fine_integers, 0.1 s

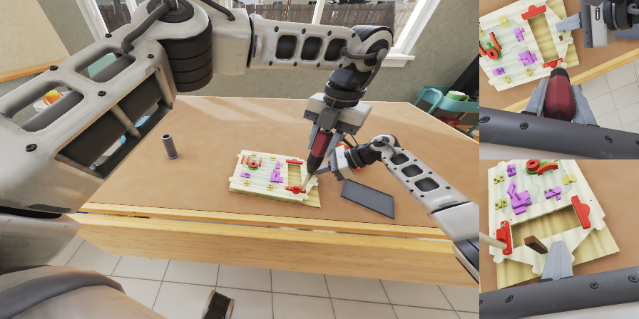R 582 -84 38, 0 71 -70, 100 0 0, 0. L 491 -57 207, 1 -1 -100, -42 -91 0, 34. Base. Head 20 42. Camera 119 28 457, 70 25 -67, 34 -94 0
58199,-8425,3828,-17521,-17588,-7334,0,49118,-5711,20677,30621,-6701,260,3418,0,0,0,3419,7322

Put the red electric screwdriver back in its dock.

58187,-8440,3617,-17560,-17606,-7305,0,49177,-5565,23336,30644,-6695,166,45,0,12,3,3419,7322
